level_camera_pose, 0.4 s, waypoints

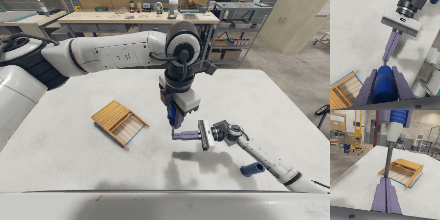R 46 486 221, -98 18 1, 1 0 100, 1. L 34 346 220, 0 100 0, 49 0 -87, 37. Base. Head 0 52. Camera 601, 0 79 62, 100 0 0
R511622305402518501501500600001 L508586305500600500549500413037 B500500500 E500500

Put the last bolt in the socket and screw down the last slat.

R511622305402518500500500600016 L508586305500600500549500413000 E500501
